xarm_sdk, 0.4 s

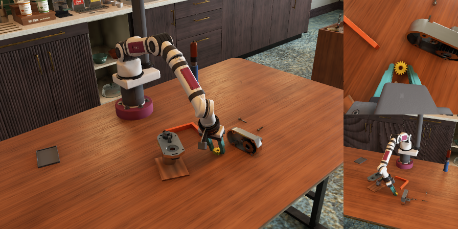R 486 49 17, -16 40 -90, 93 37 0, 32. Camera 1208 -676 737, -70 52 -49, 61 79 -5
arm.set_servo_cartesian([486.0, 48.6, 17.4, 180.0, -25.6, 111.8])
arm.set_gripper_position(345)

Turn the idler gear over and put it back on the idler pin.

arm.set_servo_cartesian([484.4, 50.3, 30.6, 180.6, -24.6, 111.5])
arm.set_gripper_position(0)
